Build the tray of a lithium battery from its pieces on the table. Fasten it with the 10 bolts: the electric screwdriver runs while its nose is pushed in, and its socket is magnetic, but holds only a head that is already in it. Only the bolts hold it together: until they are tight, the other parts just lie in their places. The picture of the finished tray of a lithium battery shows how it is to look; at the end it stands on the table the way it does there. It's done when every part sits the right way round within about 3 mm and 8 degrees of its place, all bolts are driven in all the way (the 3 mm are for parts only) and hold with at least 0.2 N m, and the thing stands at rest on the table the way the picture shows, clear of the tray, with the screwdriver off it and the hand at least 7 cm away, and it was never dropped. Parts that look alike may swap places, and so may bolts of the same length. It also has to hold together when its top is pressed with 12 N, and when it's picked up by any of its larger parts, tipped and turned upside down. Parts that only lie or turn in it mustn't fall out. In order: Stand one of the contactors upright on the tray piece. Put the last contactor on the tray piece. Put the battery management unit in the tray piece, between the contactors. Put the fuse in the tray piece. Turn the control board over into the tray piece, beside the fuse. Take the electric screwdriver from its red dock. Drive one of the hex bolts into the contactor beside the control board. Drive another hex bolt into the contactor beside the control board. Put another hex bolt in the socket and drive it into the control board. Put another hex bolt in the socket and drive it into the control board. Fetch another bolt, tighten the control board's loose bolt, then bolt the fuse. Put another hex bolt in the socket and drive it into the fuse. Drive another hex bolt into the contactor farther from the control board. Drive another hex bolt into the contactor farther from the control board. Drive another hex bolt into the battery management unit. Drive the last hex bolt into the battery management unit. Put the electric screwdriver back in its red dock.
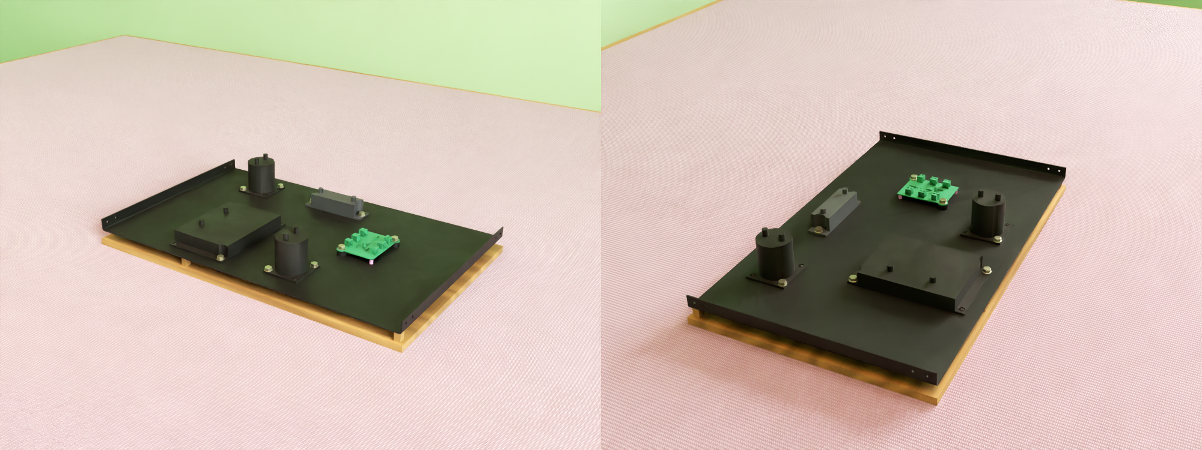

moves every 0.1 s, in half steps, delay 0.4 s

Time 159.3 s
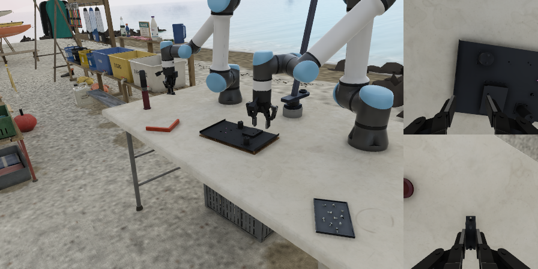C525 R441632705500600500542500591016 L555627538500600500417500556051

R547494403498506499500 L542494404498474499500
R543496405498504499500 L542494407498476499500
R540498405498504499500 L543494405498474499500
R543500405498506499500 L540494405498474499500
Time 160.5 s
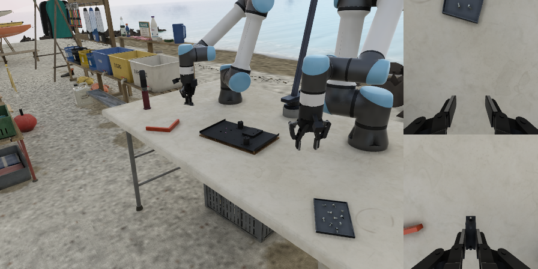C525 R473629642499600500554500584016 L583622475500600500400500501051

R547498403497506500500 L537494400498474499500
R543496405496506499500 L539496404498474499500
R542496404497506498500 L542500404498474499500
R543498402498506499500 L542500404498476499500
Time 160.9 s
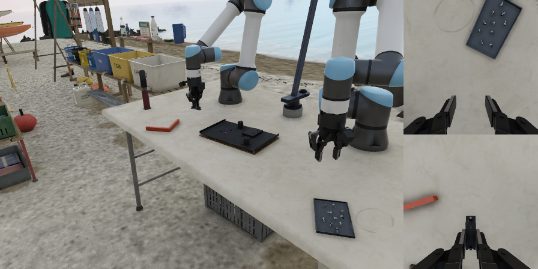C525 R484629618499600501557500582016 L593621450500600501402500479051

R544498403498506499500 L540498405498476499500
R546496402497506498500 L540496405497474500500
R546494397497506498500 L544500403497474500500
R548496401497504500500 L543500405498476499500
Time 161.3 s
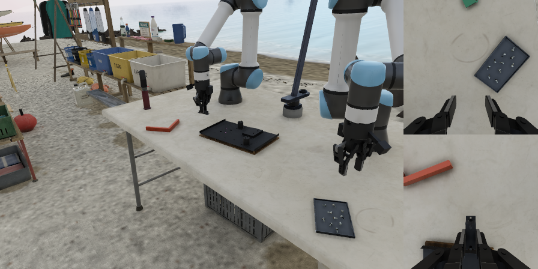C525 R493628600499600500561500580016 L601620432500600501407500463051

R550498403497504500500 L541498401498474499500
R549500404498506499500 L538496401500474500500
R550502403498506499500 L536496405500476500500
R548504409498506499500 L531506418498480499500
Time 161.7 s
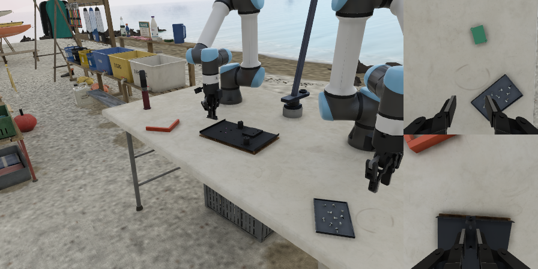C525 R503627579500600500564500577016 L610620411500600500416500446051

R541508418 L526520435497484500500
R527522440497504498500 L518532459497490500500
R513536465 L506534485
R505540484 L501522498498498499500
